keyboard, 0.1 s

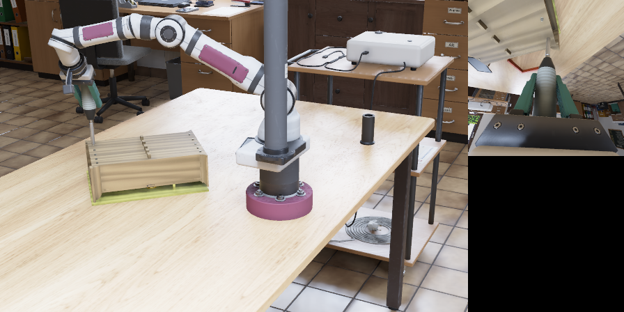R -409 535 1848, 10 82 57, -99 0 17, 36. Camera 1517, -1 35 93, 100 2 0

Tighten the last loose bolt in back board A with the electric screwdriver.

> x10
